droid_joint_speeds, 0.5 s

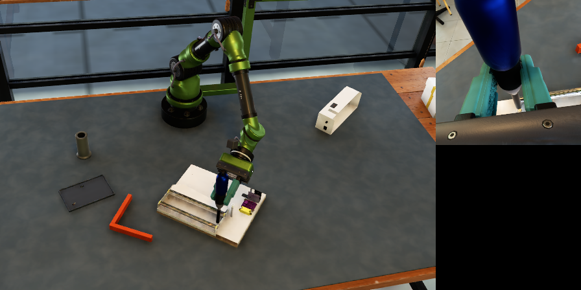R joints -26 35 -11 105 -108 53 -58, 552 -2 147, 70 -58 -42, -64 -77 0, 30. Camera 1477 -307 1243, -70 21 -68, 23 97 7

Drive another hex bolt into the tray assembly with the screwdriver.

[0.01, -0.15, -0.01, 0.01, 0.13, 0.00, -0.20, 0.79]
